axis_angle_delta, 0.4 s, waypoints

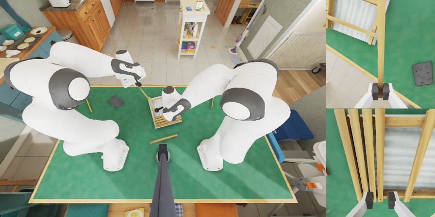R 337 -43 864, 1 -3 -100, 96 28 0, 24. L 533 218 977, -1 -13 -99, -59 80 -9, 7. Head 0 60. Camera -93 0 1656, 50 0 -87, 0 -100 0

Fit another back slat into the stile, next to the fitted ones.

right position: 0.0 0.0 0.0; rotation: 0.78 -0.55 0.29 0.6
left position: -1.7 -1.9 7.0; rotation: -0.28 0.28 0.92 23.7; gripper: 0.0
head: -0.1 0.0
